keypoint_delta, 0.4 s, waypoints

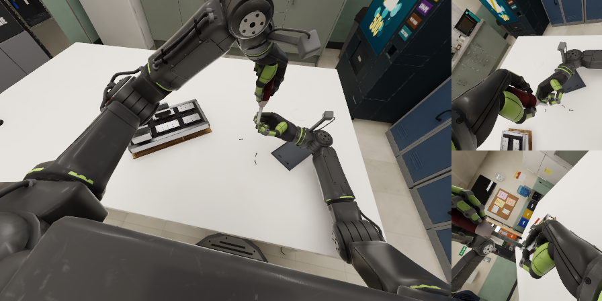R 96 404 370, -90 -21 -37, -39 2 92, 2, tips 18 34 106, 19 59 108, 7 44 74, -10 41 64, -22 39 60. L 103 283 373, -4 100 -1, -68 -3 -73, 27, tips 15 -22 124, 24 -63 125, 6 -64 125, -10 -43 57, -22 -42 51. Base. Head 12 56. Camera 558, 0 83 56, 100 0 0

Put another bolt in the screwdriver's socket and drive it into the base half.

R521512509501499496497500505t500500500i500500500m500500500r500499502l500500500 L500499500510501511490500489t500486497i499508497m499508497r500501500l501501500 B500500500
